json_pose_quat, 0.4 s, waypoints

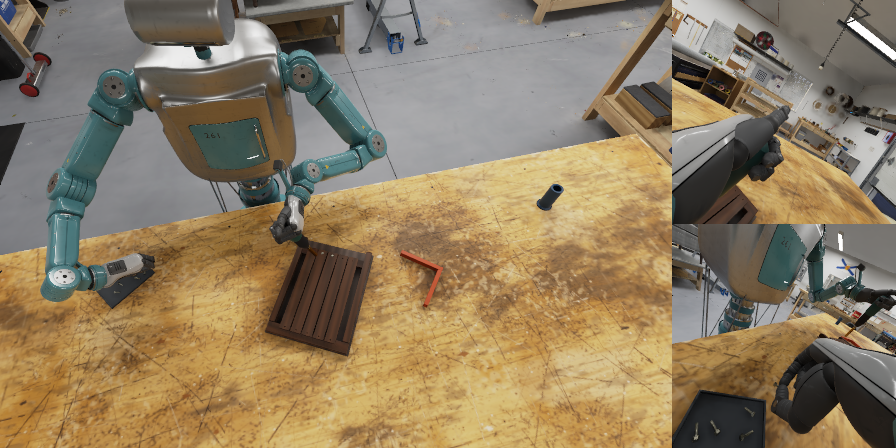R 442 -292 50, -30 5 -95, -31 94 15, 0, tips 17 39 106, 19 52 108, 6 43 69. L 533 94 253, 49 -85 -22, -87 -46 -15, 0, tips 65 -96 80, 22 -32 67, 5 -29 65. Base. Camera 965 223 961, -54 6 -84, 14 99 -3
{"right": {"position": [0.442, -0.292, 0.050], "rotation": [0.143, 0.169, -0.974, -0.053], "gripper": 0.000, "thumb": [0.017, 0.039, 0.106], "index": [0.019, 0.052, 0.108], "middle": [0.006, 0.043, 0.069]}, "left": {"position": [0.533, 0.094, 0.253], "rotation": [0.270, 0.643, -0.442, 0.565], "gripper": 0.000, "thumb": [0.065, -0.096, 0.080], "index": [0.022, -0.032, 0.067], "middle": [0.005, -0.029, 0.065]}, "base": [0.000, 0.000, 0.000]}

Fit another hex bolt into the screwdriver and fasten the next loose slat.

{"right": {"position": [0.468, -0.213, 0.078], "rotation": [0.267, 0.016, -0.946, -0.183], "thumb": [0.018, 0.040, 0.106], "index": [0.019, 0.051, 0.107]}, "left": {"position": [0.526, 0.041, 0.288], "rotation": [0.345, 0.597, -0.465, 0.556], "index": [0.022, -0.036, 0.062], "middle": [0.005, -0.034, 0.058]}}
